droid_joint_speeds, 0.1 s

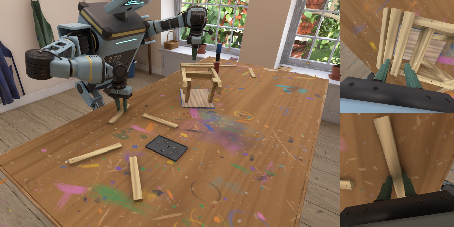R joints 122 64 -106 133 -101 79 -40, 378 -265 20, 0 0 -100, -94 -34 0, 27. L joints 140 28 -94 86 106 -104 95, 536 165 226, -9 12 -99, 58 -80 -15, 38. Torso joints 331. Base. Camera 1138 -922 563, -49 71 -50, 81 58 2

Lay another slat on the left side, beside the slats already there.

[0.10, -0.09, 0.11, 0.06, 0.16, 0.12, 0.11, 1.00, 0.00, 0.01, 0.00, 0.01, 0.00, 0.00, 0.00, 0.66, 0.000, 0.000, 0.000, 0.00]
